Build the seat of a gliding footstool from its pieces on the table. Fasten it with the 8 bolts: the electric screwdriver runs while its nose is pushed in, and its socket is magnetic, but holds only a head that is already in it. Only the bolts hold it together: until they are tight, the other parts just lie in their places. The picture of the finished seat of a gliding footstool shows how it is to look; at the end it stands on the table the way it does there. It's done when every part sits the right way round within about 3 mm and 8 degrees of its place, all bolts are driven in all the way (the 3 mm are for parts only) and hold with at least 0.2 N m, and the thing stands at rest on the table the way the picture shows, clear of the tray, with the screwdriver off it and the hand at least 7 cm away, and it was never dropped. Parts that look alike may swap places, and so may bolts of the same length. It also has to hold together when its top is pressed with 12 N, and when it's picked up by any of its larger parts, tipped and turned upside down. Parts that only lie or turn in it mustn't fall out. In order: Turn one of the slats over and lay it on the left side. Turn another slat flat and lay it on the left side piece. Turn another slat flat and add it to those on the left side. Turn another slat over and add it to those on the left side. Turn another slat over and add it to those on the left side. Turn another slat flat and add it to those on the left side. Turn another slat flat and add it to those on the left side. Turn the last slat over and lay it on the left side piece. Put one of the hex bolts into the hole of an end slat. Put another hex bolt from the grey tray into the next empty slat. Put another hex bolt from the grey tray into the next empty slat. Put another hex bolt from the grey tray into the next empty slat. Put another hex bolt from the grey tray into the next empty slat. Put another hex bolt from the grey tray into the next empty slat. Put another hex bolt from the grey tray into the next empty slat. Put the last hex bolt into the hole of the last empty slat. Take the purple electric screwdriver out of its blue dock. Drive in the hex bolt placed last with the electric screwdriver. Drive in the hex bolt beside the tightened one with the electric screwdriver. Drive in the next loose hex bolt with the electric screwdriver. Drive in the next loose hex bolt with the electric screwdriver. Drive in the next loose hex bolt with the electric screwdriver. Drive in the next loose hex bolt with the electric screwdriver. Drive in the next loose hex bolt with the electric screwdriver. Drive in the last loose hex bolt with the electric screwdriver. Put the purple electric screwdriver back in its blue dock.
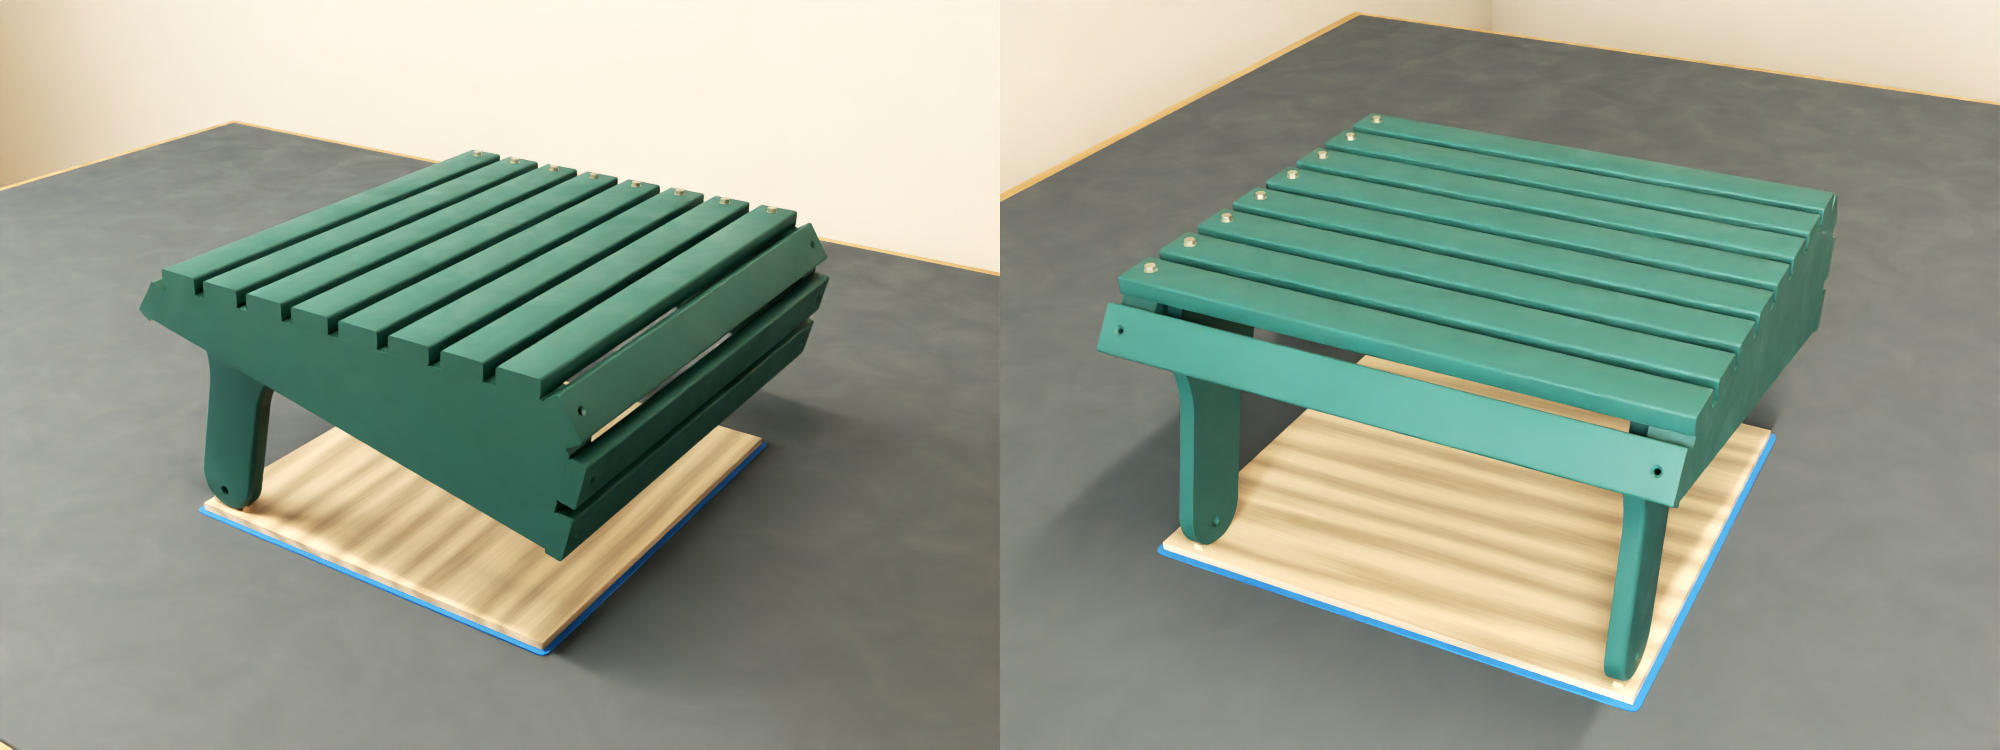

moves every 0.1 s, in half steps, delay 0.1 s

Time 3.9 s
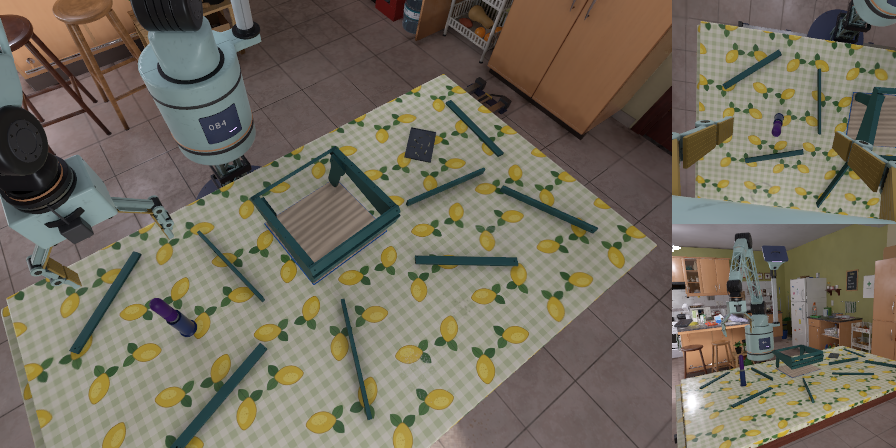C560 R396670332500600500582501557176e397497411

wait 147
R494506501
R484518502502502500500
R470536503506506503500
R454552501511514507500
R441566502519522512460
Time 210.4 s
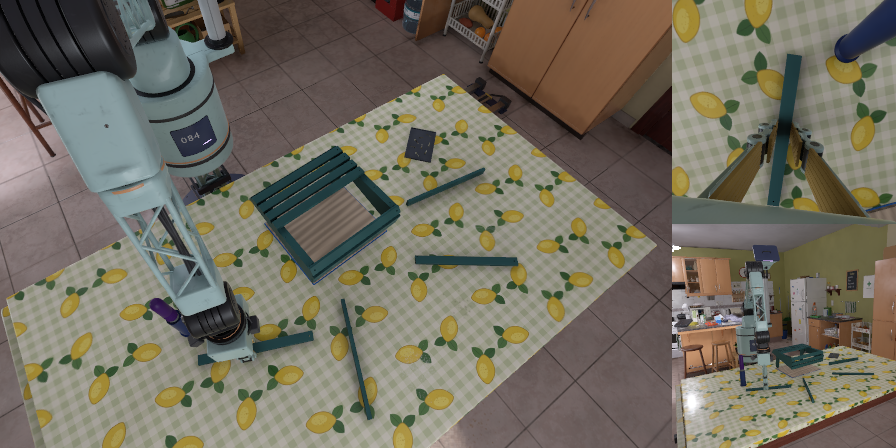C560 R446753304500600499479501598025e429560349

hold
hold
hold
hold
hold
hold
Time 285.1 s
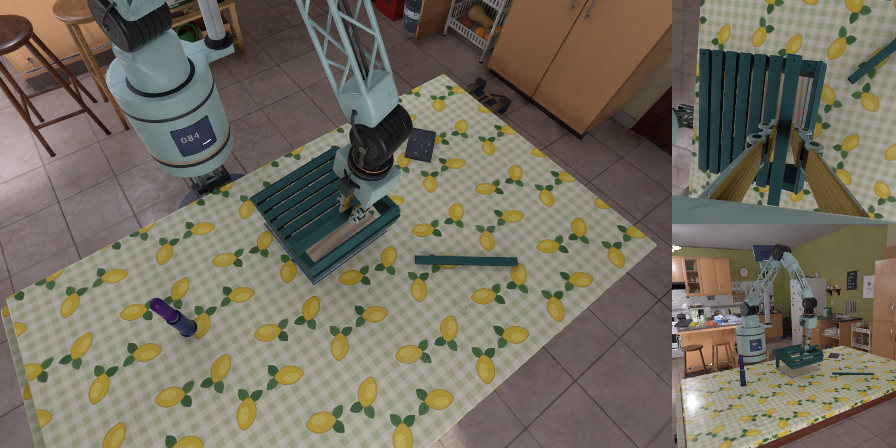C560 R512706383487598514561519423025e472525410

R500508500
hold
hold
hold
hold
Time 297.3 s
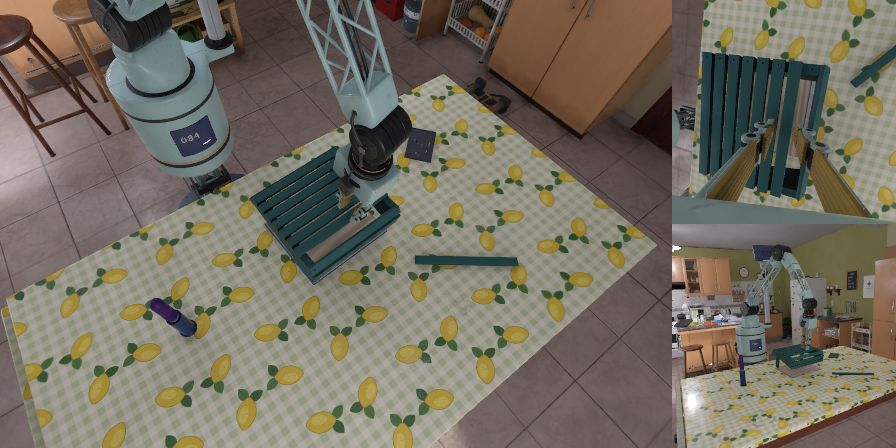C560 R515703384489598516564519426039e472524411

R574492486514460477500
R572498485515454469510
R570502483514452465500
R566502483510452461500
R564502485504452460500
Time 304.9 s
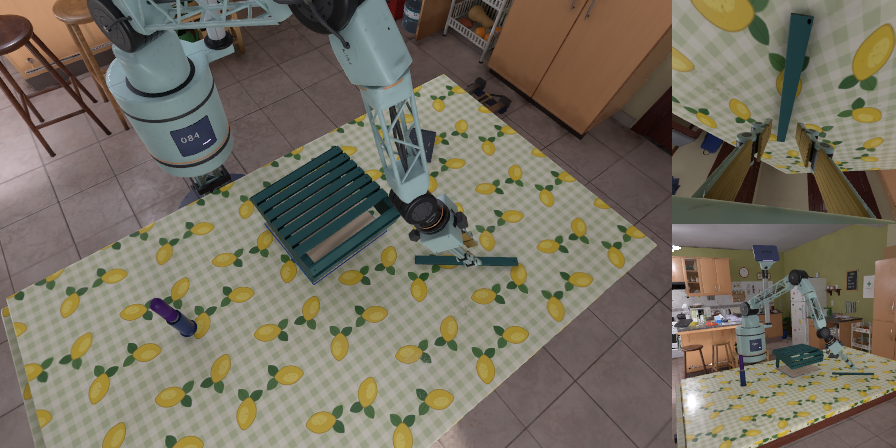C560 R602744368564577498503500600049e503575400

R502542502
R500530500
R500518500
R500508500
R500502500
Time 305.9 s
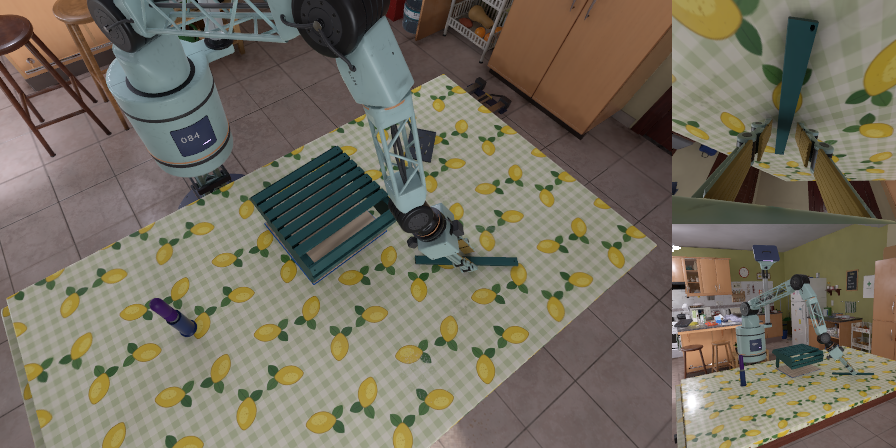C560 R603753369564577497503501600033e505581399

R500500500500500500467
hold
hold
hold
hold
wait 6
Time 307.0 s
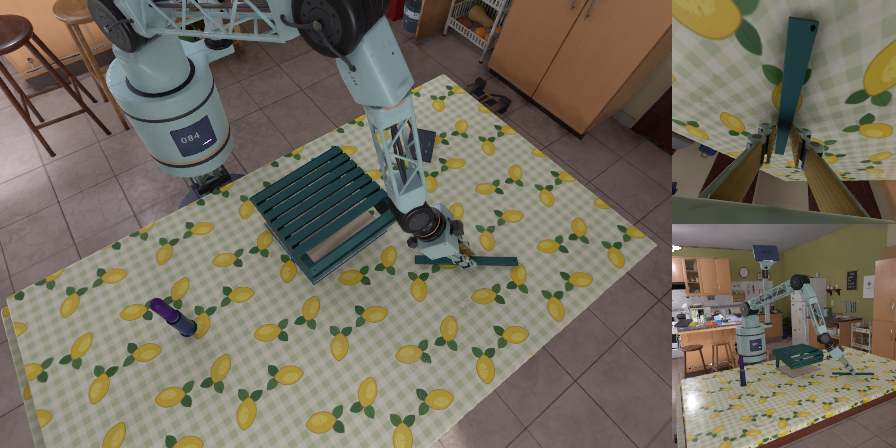C560 R603753369564576498503500600025e505581399

hold
hold
hold
R500492500
R500474500
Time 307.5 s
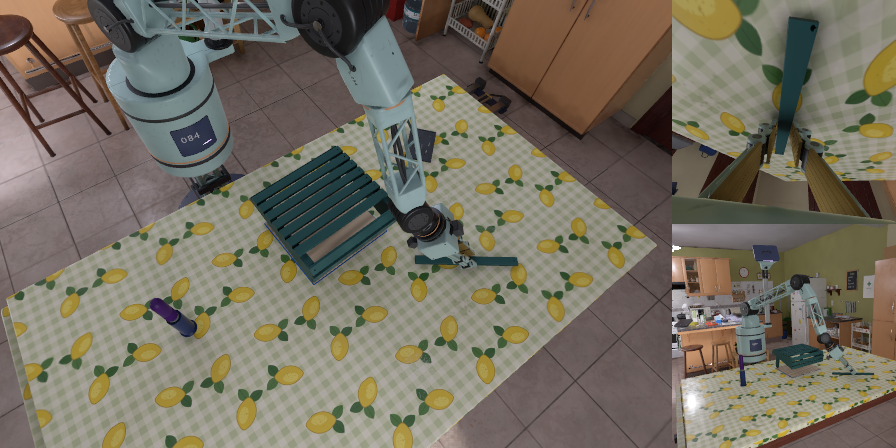C560 R603753369564577497503501600025e505581399

R496454498500498504500
R492438497501496512500
R492442497502496516500
R492456497500498516500
R494470495501498514500
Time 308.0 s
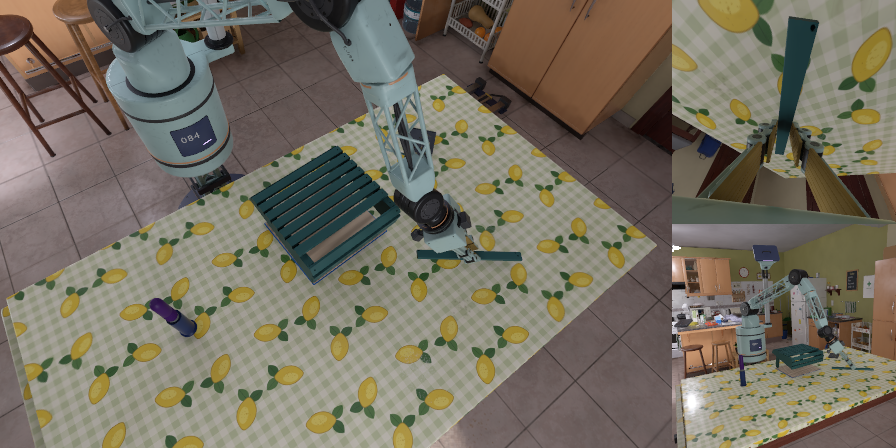C560 R602739368558581499501501600025e501568403

R494478497501498512500
R494480497501498512500
R496482498499498512500
R496482498499498514500
R494482499499498514500
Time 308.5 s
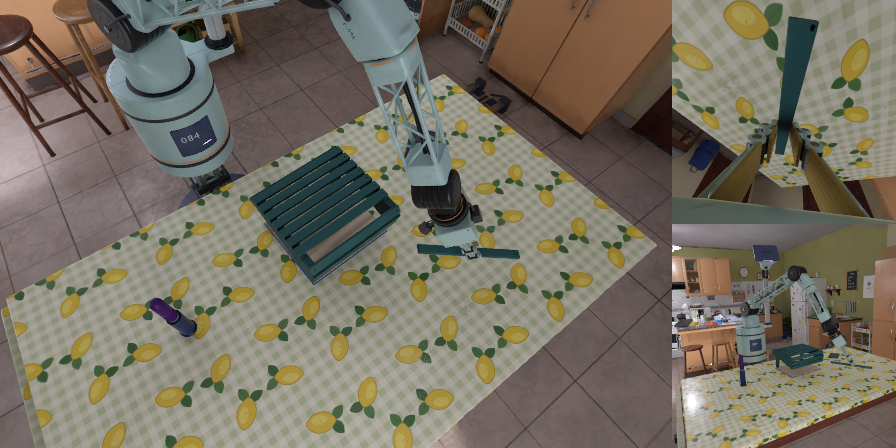C560 R600734367549587500499501600025e500564405

R492480497501498514500
R492480497501498514500
R492480499499496514500
R490476499498496518500
R488470497500496522500
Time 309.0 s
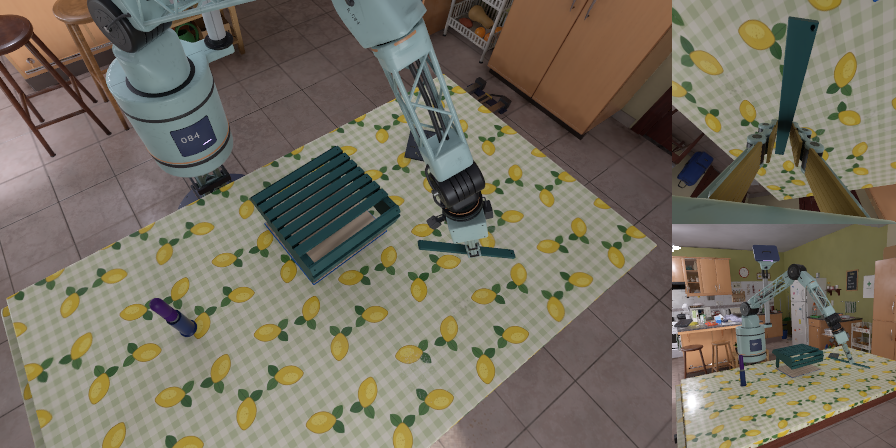C560 R598728367537593501496501600025e500561408

R486468495499496526500
R481468494497496530500
R469460493496494538500
R455452489495492548500
R445456488494490556500
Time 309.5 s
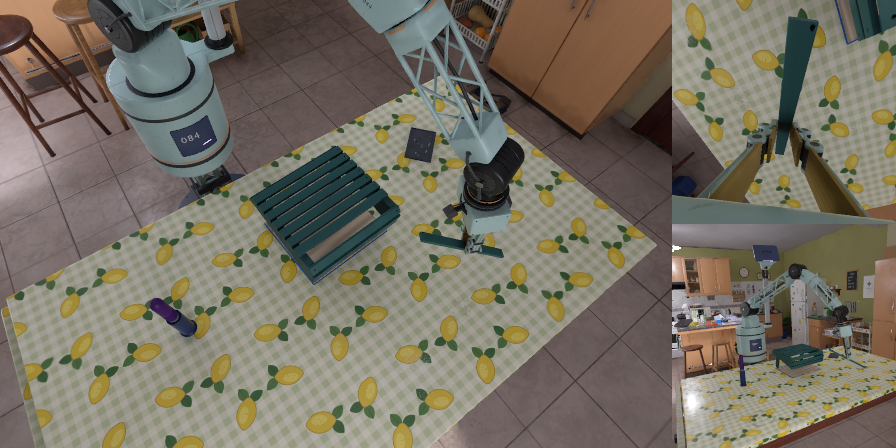C560 R592718365511599501491500600025e503561411

R435468487492488561500
R425476484489488565500
R415486483487488569500
R405498482484488573500
R403510484484486575500
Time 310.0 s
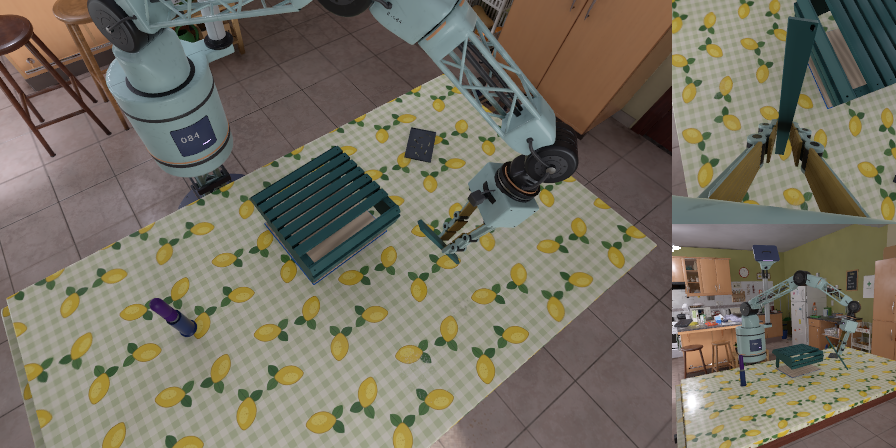C560 R572711360459591491480501598025e514581415

R403516486482486575500
R399520485480486572500
R407528486481488566500
R430540493487492549500
R462548500493494529500
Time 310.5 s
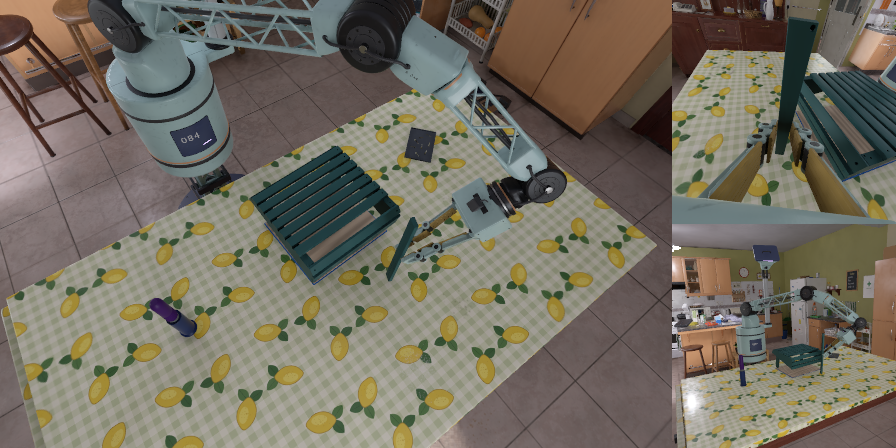C560 R548714355421555474470501595025e523606418

R495540508499496508500
R527528513505498490500
R543518517508500477500
R550516519512500467500
R552520520514500461500
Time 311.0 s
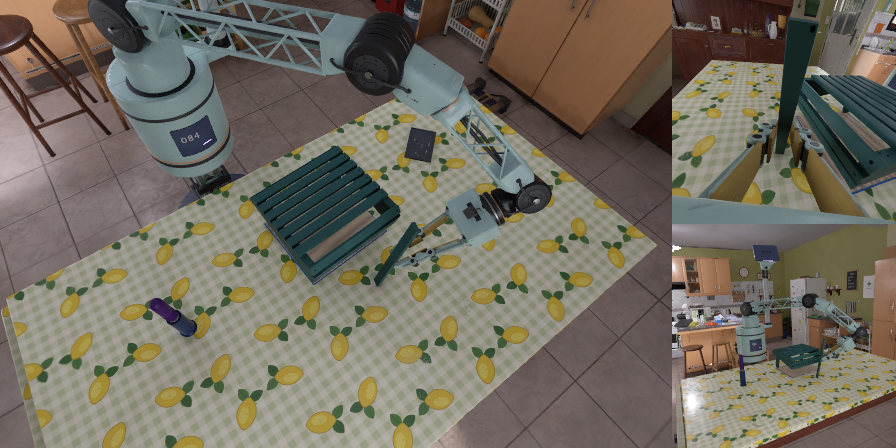C560 R550723357420553472468501595026e525614420

R550526517514500461500
R549532515514500461500
R545538515514500461500
R541542514514500459500
R537544512515500457500
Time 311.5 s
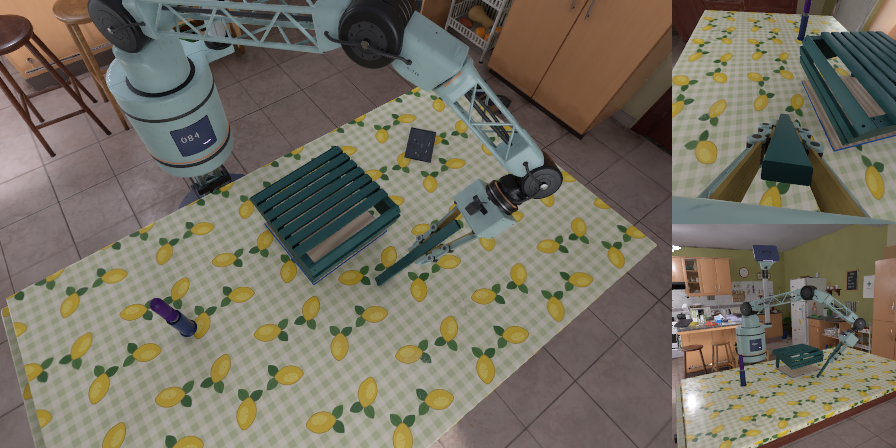C560 R564730361441578479468501595026e522599419

R535540512515500457500
R531542511517500457500
R525548511517500457500
R519546506515500457500
R512546505514502459500
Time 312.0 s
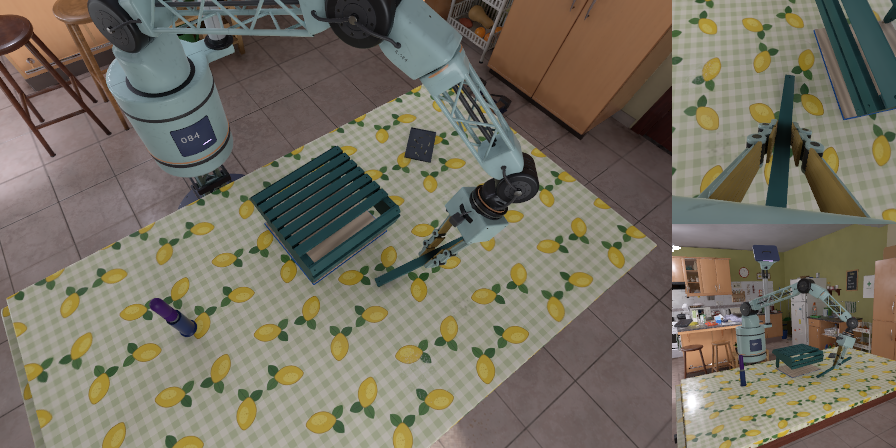C560 R573743364471595489467501594026e515585414

R506542505514502463500
R502536502513500469500
R500530502511500475500
R498522500508502481500
R496516500505502486516
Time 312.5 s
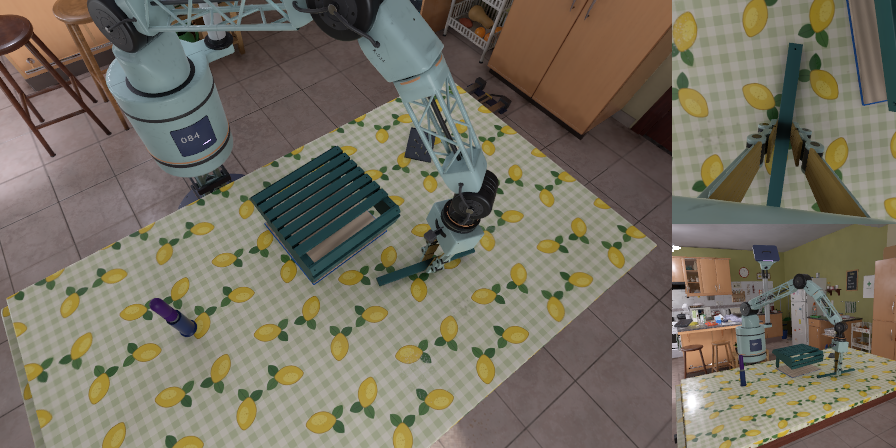C560 R574753365496600497468502595026e509579406

hold
hold
hold
R498502500502500498500
hold
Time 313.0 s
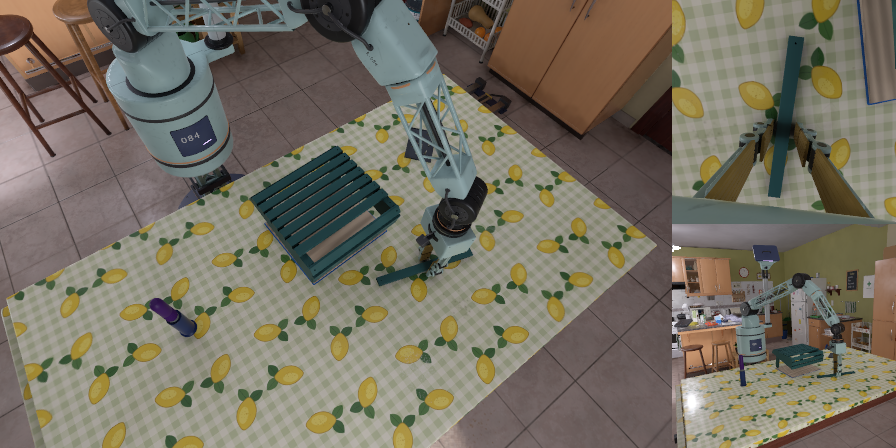C560 R574754365500600499468501595042e508579405

hold
hold
R500500500
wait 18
R492498497
R483496494
R479496490
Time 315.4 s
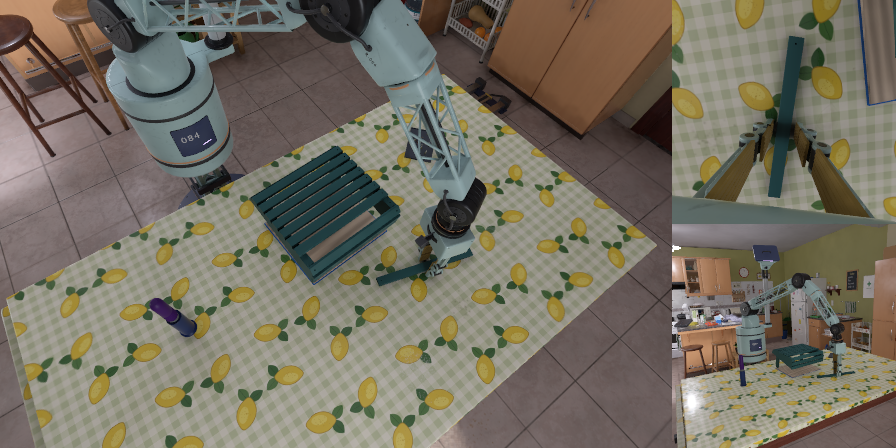C560 R573754365500600499468501595042e507578404

R479496490
R483496492
R486496497
R492498497
R496500500
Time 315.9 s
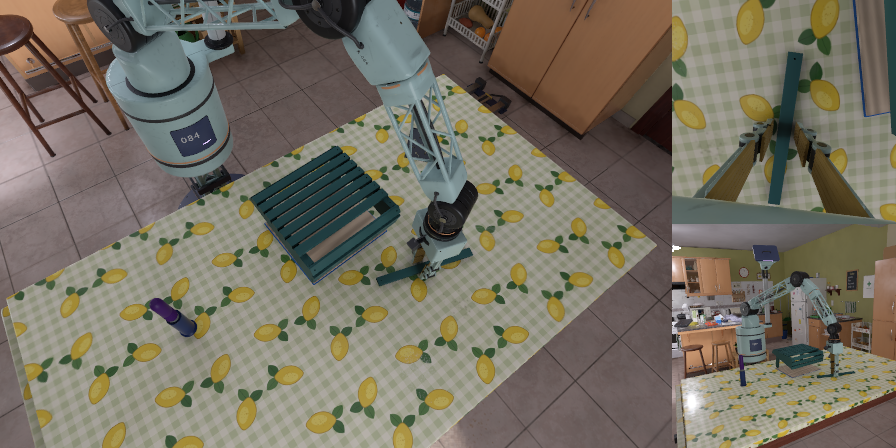C560 R568753362501600499468501595042e505575402

R498500500
R498500500500500500460
R498500500500500500460
R500500500500500500460
R500500500500500500466
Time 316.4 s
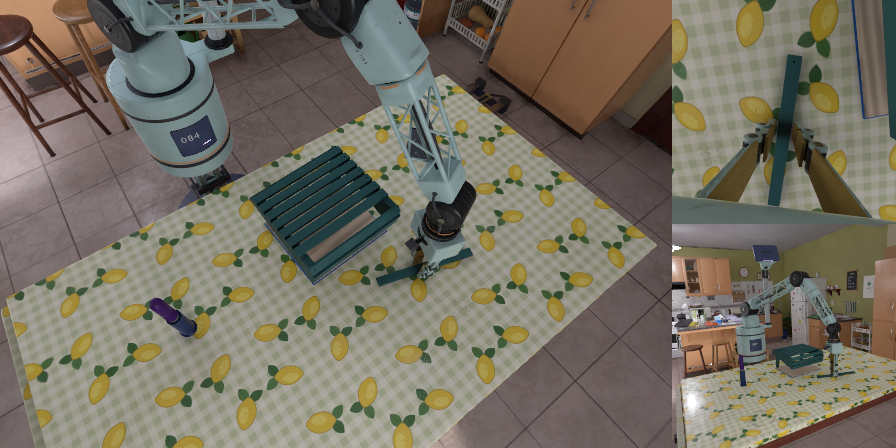C560 R567753362501600499468501595026e505575402

hold
hold
hold
hold
hold
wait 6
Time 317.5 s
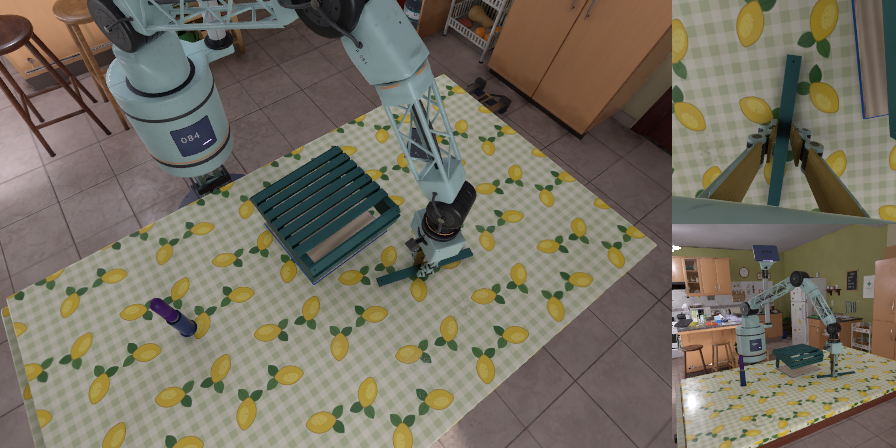C560 R567753362501600499468501595025e505575402

hold
hold
hold
hold
hold
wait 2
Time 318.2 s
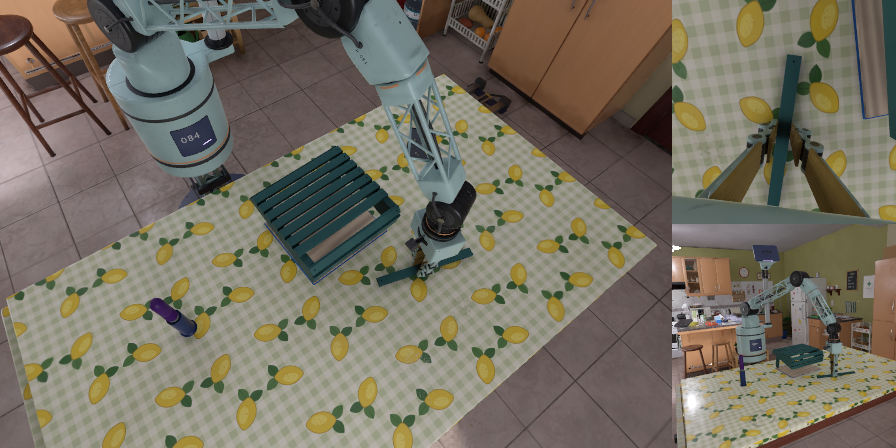C560 R567753362501600499468501595025e505575402

hold
hold
hold
hold
hold
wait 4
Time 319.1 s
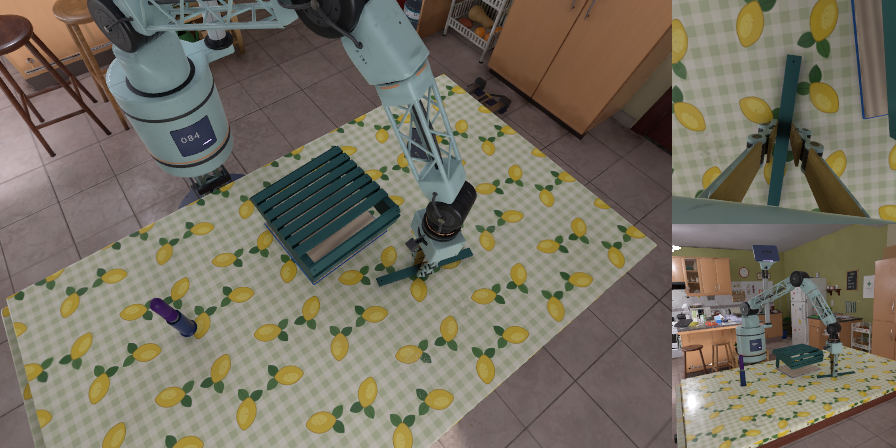C560 R567753362501600499468501595025e505575402

R500488500
R500470500
R498444500500506502500
R496428496500514502500
R499412492500532502500
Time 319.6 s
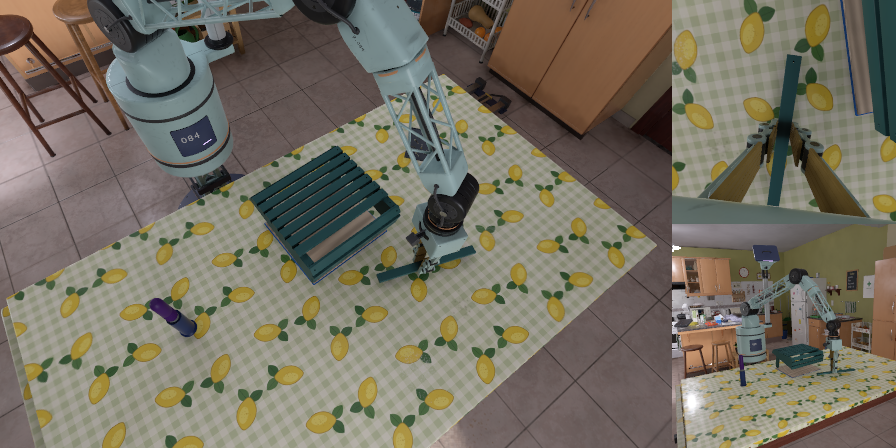C560 R567742362501600498473502596025e502567404

R499406488500550500500
R499406488500560502500
R499410488498564502500
R500414484498564502500
R496416479498564502500
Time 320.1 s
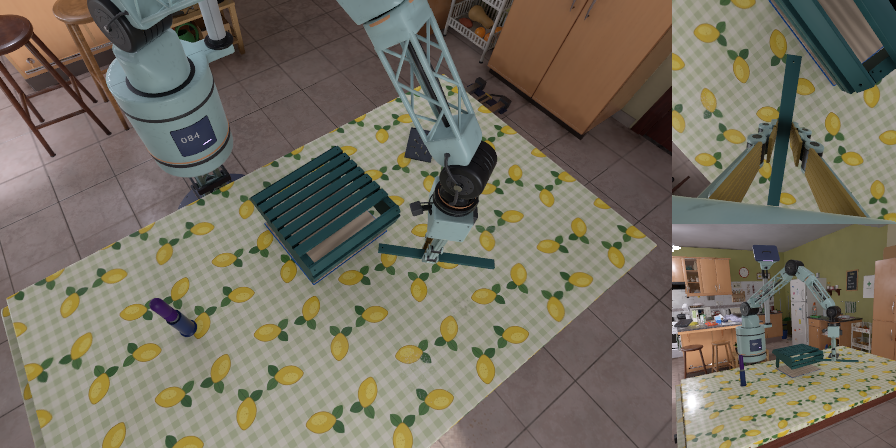C560 R566717358500600496528504596025e494551408

R497422468498566504500
R503432454498566504500
R505452436500566504500
R504472426500564502500
R486490444498566502500
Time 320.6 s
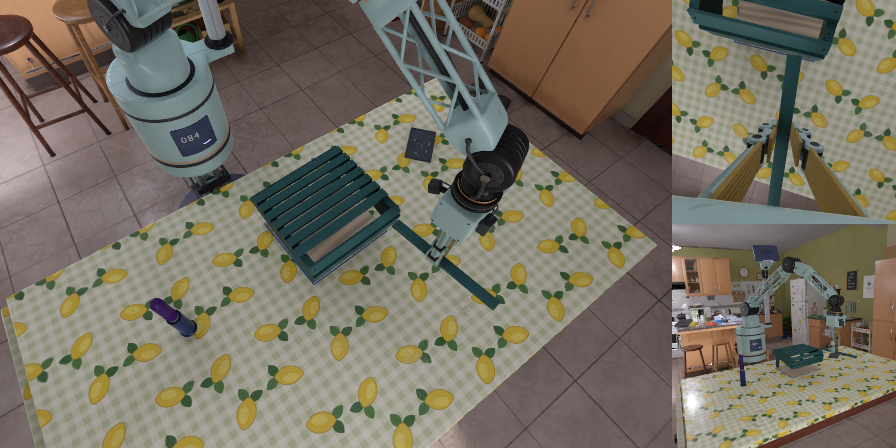C560 R566701345495600497579506561025e490550404

R460498480496566502500
R444498520494564501500
R441498548496564504500
R441498562500566504500
R443500564503566506500
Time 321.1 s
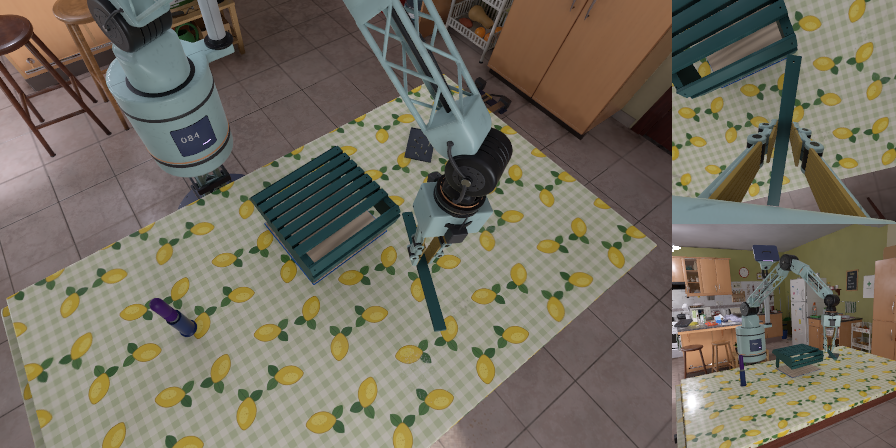C560 R553701349493600498599507508025e486544404

R439500564505564507500
R435500562505564507500
R431500559506566505500
R430500557506566505500
R424502554506558505500
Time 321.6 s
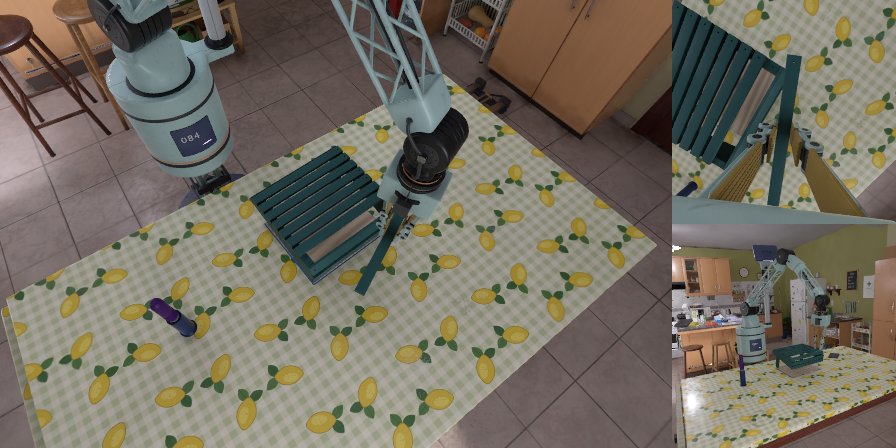C560 R533701368491599505581510442025e477529410

R420504550506550505500
R431514541506534503500
R451526529504518502500
R474532515
R491530505
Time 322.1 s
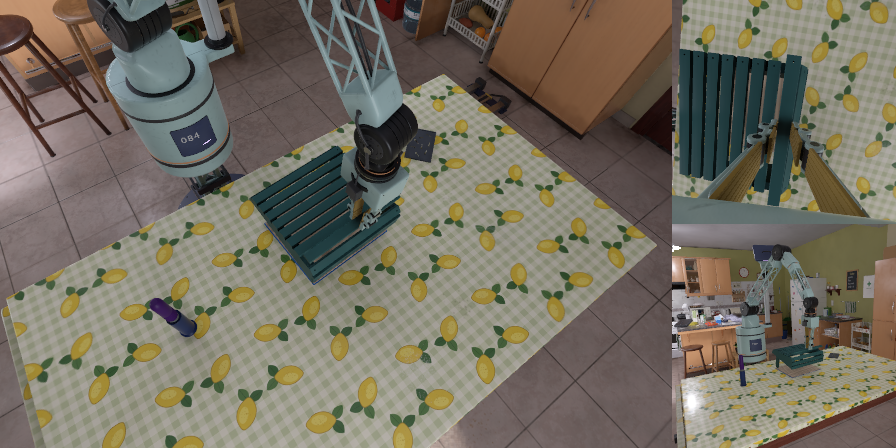C560 R518706377493599510562512422025e471525410

R500518500
hold
R500500500500500500500
hold
R500500500
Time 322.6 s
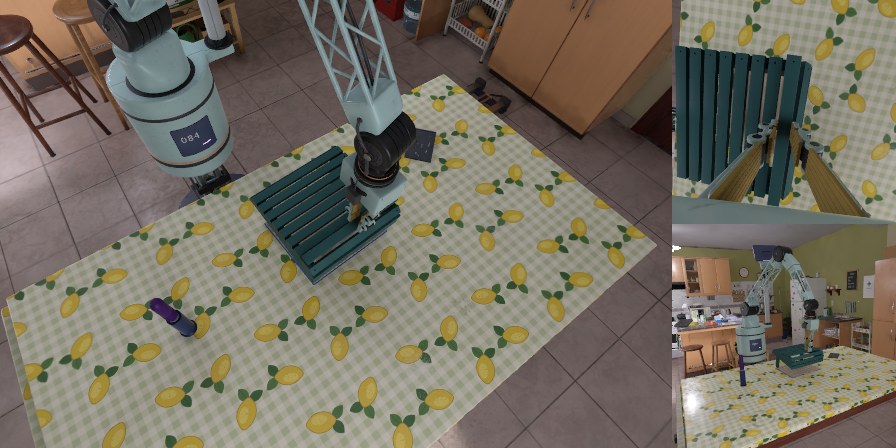C560 R518708377492599510562513423025e473526409

hold
hold
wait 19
R500500500
R500508498
R500514498
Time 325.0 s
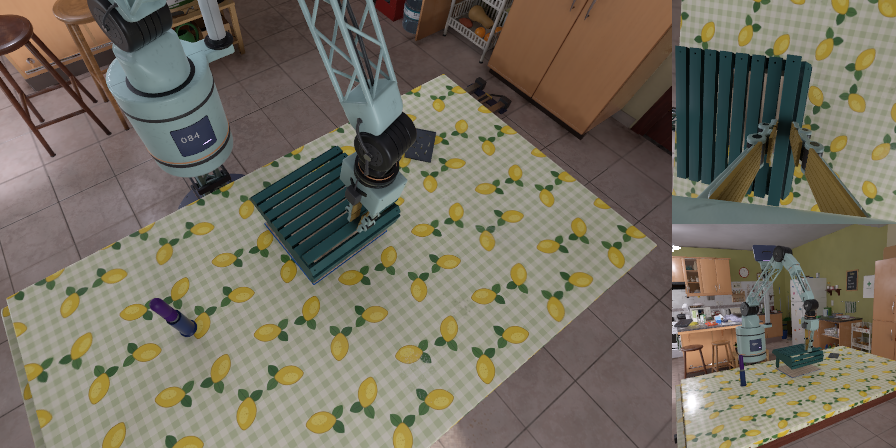C560 R518709377491599510562513423025e473527409

R500516498
R498510498
R498506500
hold
R498504502
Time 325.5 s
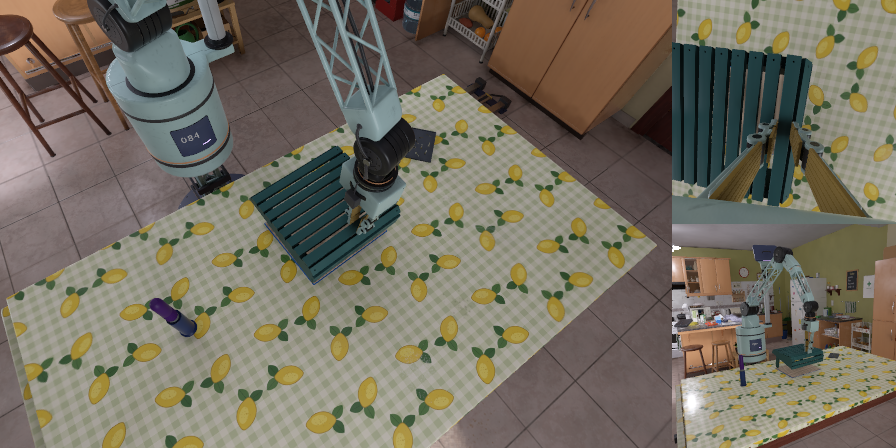C560 R517711377491599510562513423025e474528408

R498504502
R498502502500502498500
R498502504
hold
hold
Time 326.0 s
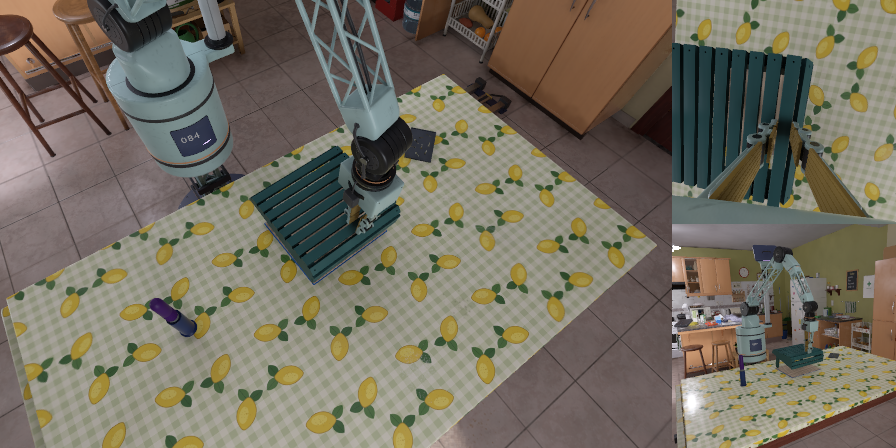C560 R517711377492599510562512422025e474528408

hold
hold
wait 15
R500502502500500500515
R500502502500500500510
hold
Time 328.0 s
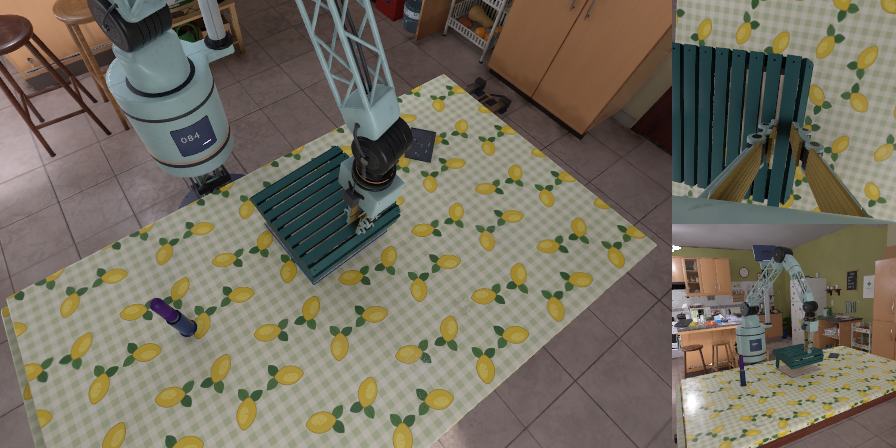C560 R517711378492599510562513422038e474528408

hold
hold
hold
R500498500
R500490500
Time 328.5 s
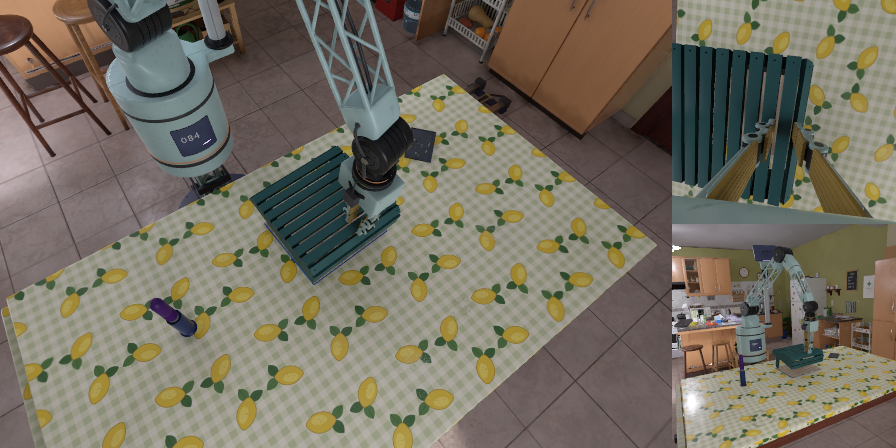C560 R517711378492599510562513422035e474528408

R498486500
R498490500
R500498500
hold
hold
hold
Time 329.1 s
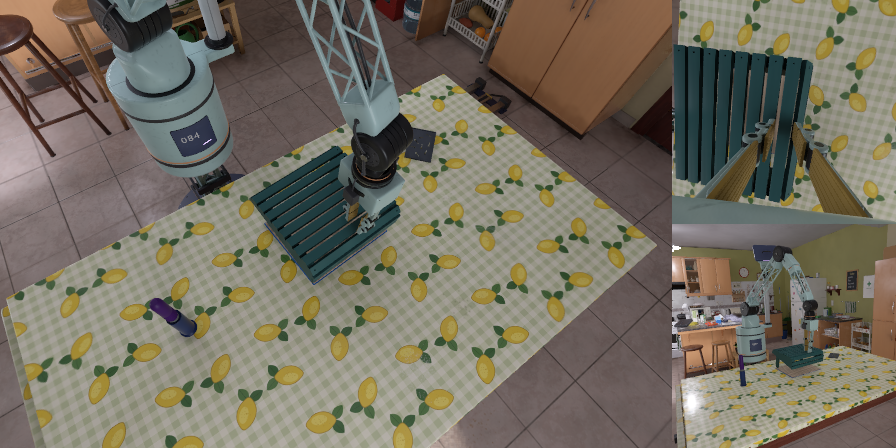C560 R517709378492599510562513422036e473527409

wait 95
R500498500
R504484504
R511472513
R528474535500494500500
R546484557500488500500
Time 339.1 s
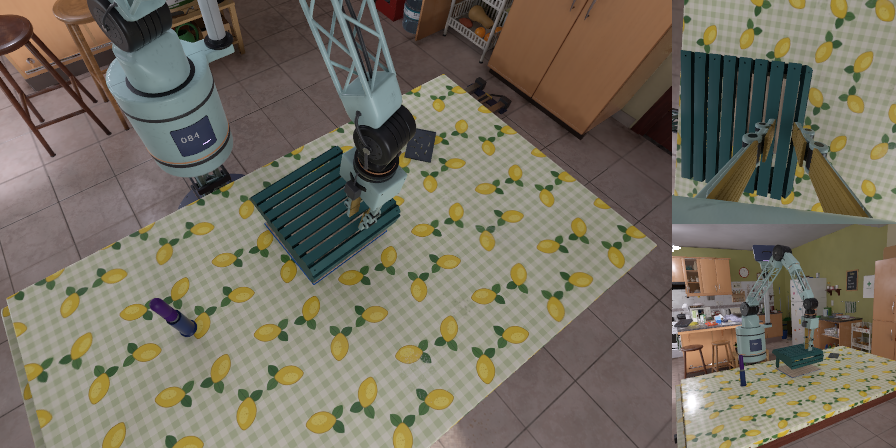C560 R520705381492599510563512423036e473524413

R561492571502478498500
R568496578502466496485
R570500582503458494500
R569500586505454492500
R570498584507450493500
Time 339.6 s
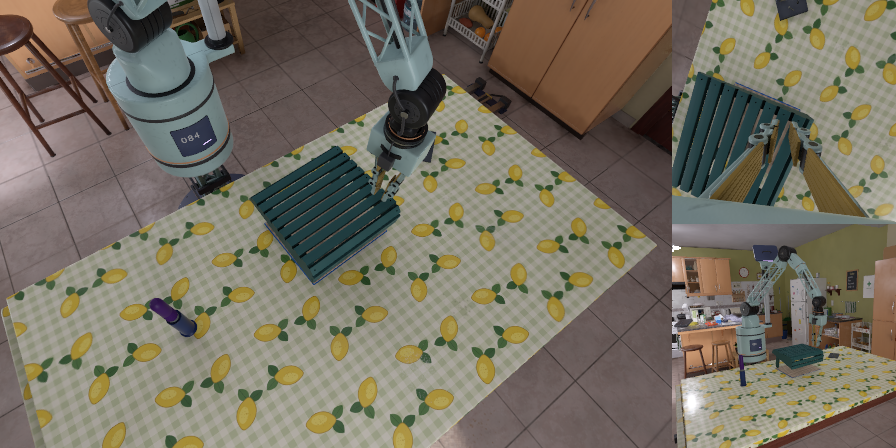C560 R536704400492599508582511444021e481524425

R572502580507450493500
R572504582509452493500
R570502584509452493500
R570500582509450493500
R570500580509452495500
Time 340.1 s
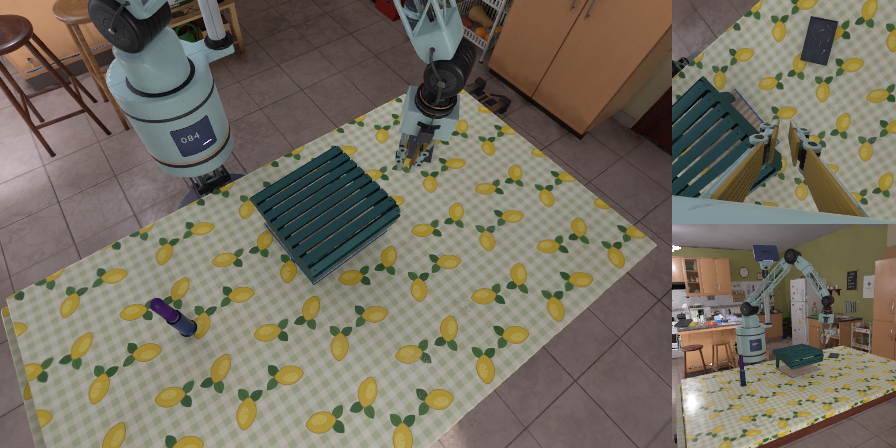C560 R557704424492599510599509493020e493529442

R570502580509452495500
R570506580510452497500
R570508582510452497500
R572512582510452497500
R570516584508452497500
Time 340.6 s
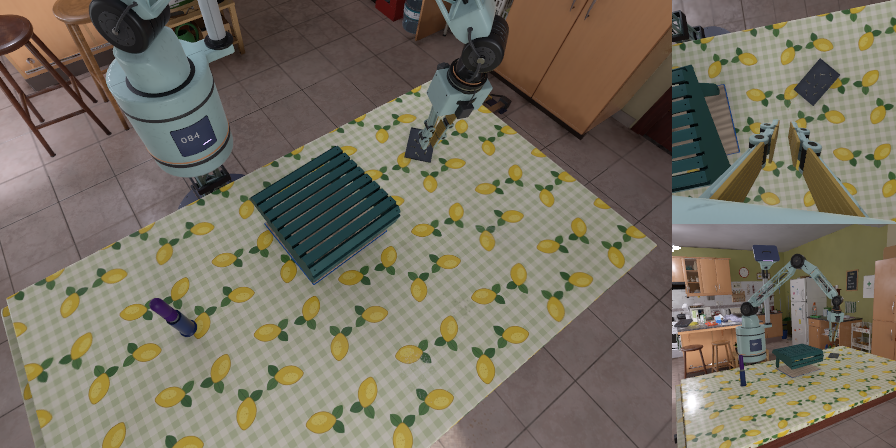C560 R576705446487598512592507539021e505539455

R570522580508452497500
R568534578510452497500
R565548573510454499500
R556564564508454501500
R548580555508454499500
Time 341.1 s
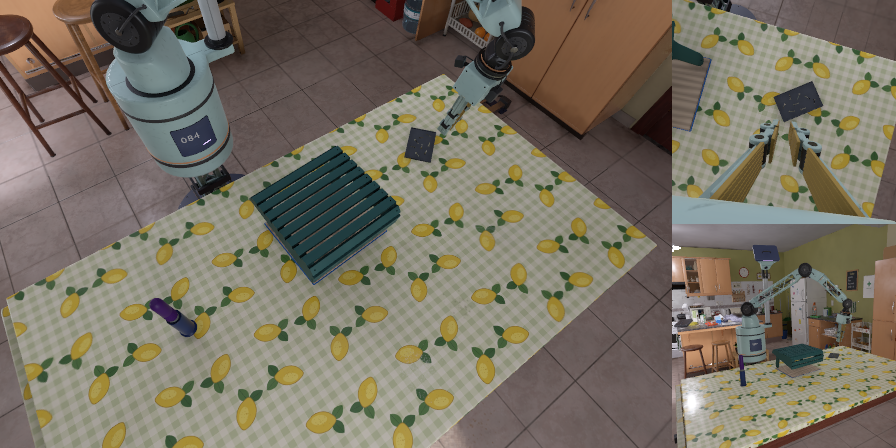C560 R594716467480597511565505576021e520559468

R538592542508460499500
R527594529506468499500
R520586520504478498500
R515570514502488496500
R509550509
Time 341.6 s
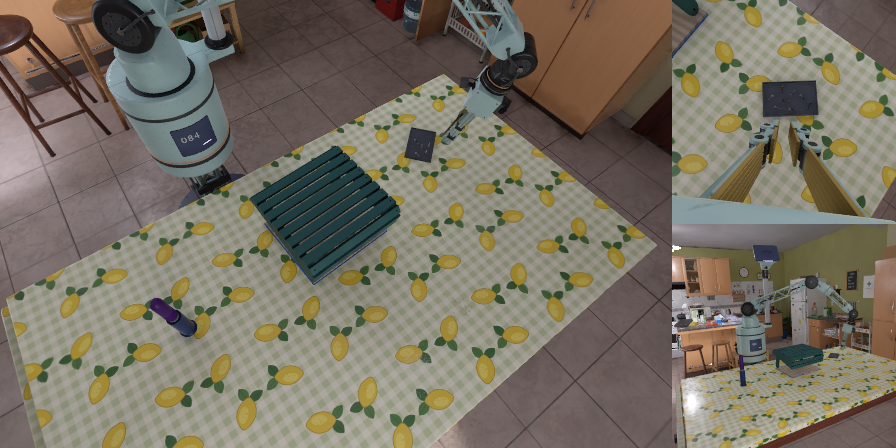C560 R601738475475596509541502591021e531583473

R506532505500500496500
R502518502
hold
hold
hold
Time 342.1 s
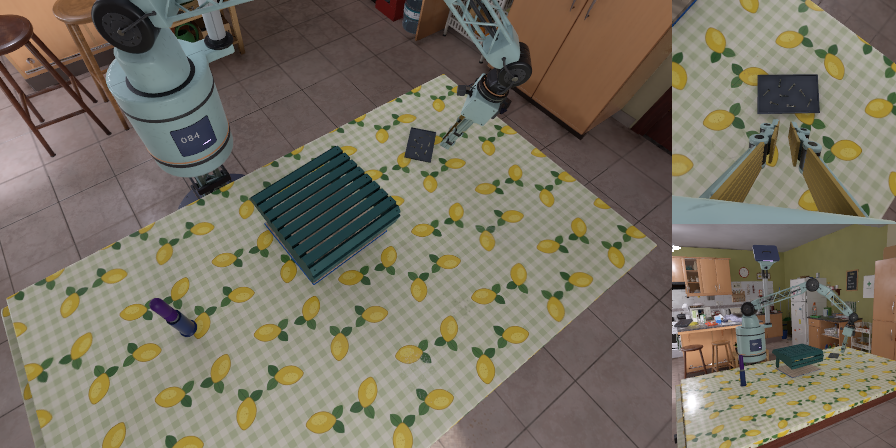C560 R602743476476597510541501591021e531585474

hold
hold
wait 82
R500492500
R498478502502504500500
R491474505506516501500
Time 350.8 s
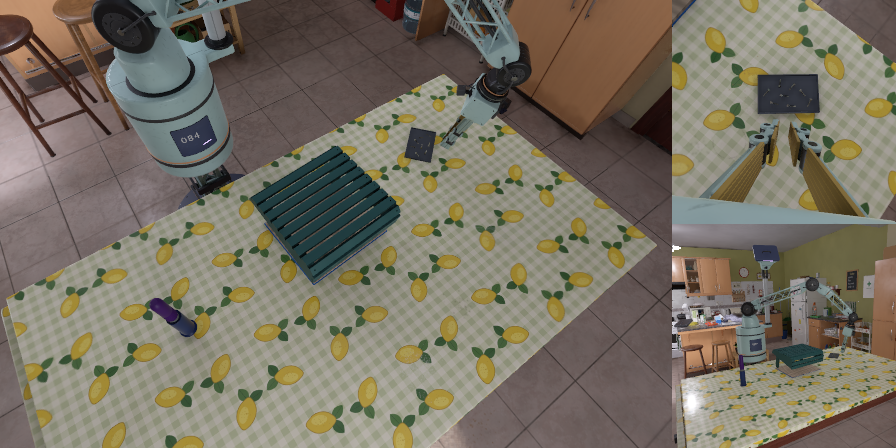C560 R602742476476597510541501591020e531583474

R485486508512534499500
R483498510520550500500
R483502508524558499500
R483504508526560499500
R481504508526562499500
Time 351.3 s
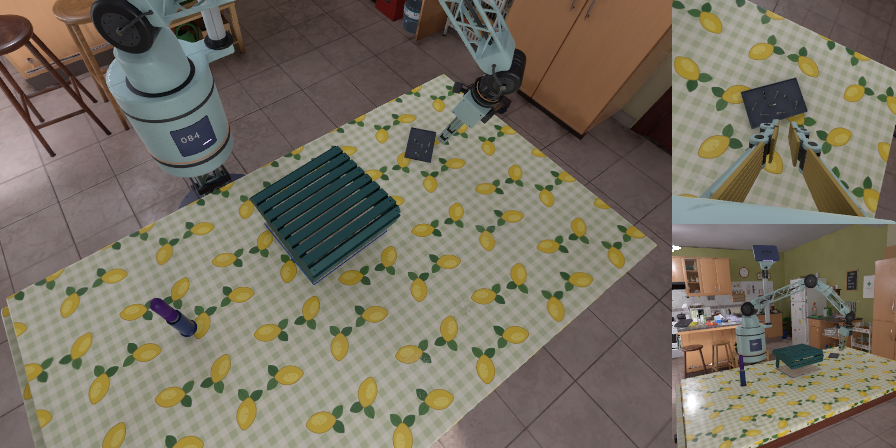C560 R598739479485594530573490567021e527576463

R481504508526562499500
R479506510526564499500
R481508508524560499500
R483506506522554498500
R485506506522550498500
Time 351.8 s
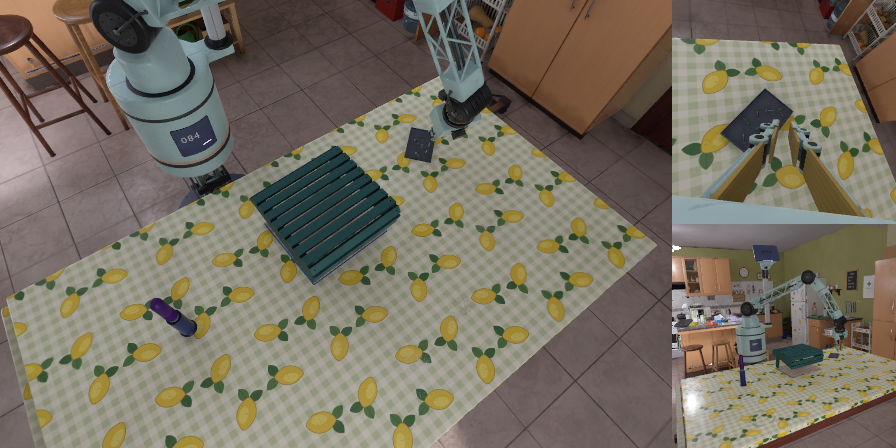C560 R592741482510585551597480514021e522568451

R485508508520546500500
R483506510518544500500
R483506510518544500500
R483506510518544498500
R485506510516544498500
